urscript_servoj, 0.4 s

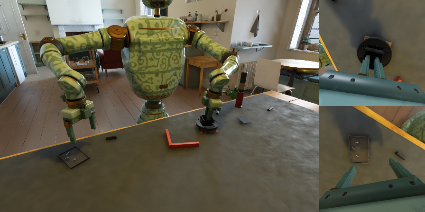R joints 58 84 -69 101 108 -86 3, 392 -496 860, -1 1 -100, -63 78 1, 96. L joints 74 19 -83 81 110 -105 -16, 480 70 826, -15 -4 -99, 93 -35 -13, 14. Torso joints 310. Base. Camera 1074 -507 1252, -81 42 -41, 46 89 -1
servoj([1.0156, 1.4697, -1.2063, 1.7575, 1.8844, -1.5001, 0.0500]) # right
rq_move(31) # right
servoj([1.2945, 0.3323, -1.4571, 1.4126, 1.9157, -1.8397, -0.2776]) # left
rq_move(223) # left
set_torso([0.310])
set_base([0.000, 0.000, 0.0000])

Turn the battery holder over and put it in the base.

servoj([0.9690, 1.4890, -1.2087, 1.5906, 1.9124, -1.4161, -0.1713]) # right
rq_move(255) # left
set_base([0.000, 0.000, -0.0001])
